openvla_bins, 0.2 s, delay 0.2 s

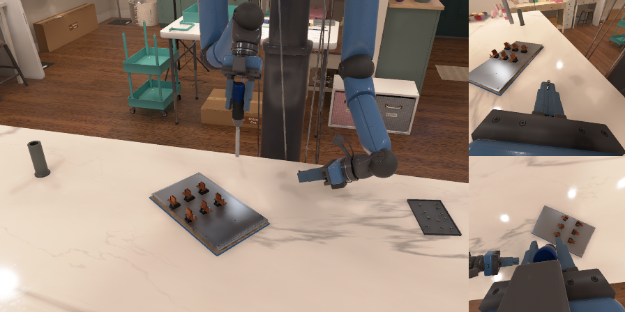R 9 -128 1059, -12 99 4, -97 -12 20, 36. L 196 58 1190, -82 18 54, 50 -24 83, 3. Camera 747, 0 -85 -52

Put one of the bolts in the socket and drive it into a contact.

128 128 128 128 128 128 1 94 123 129 153 103 137 17
